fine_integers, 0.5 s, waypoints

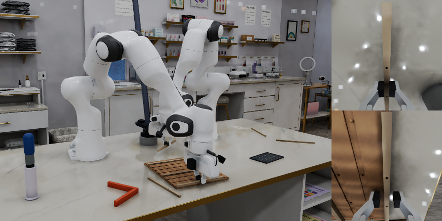R 610 -126 26, 0 -1 -100, 99 -12 0, 22. L 179 5 46, 0 0 -100, -85 -52 0, 8. Camera 1574 -923 509, -82 54 -17, 55 84 1
61006,-12591,2583,23486,20808,-95,2206,17933,526,4634,27386,-15346,-11,797

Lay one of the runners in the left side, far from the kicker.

60652,-12635,6927,23613,20713,103,2206,22293,-599,8172,29459,-8439,-334,46
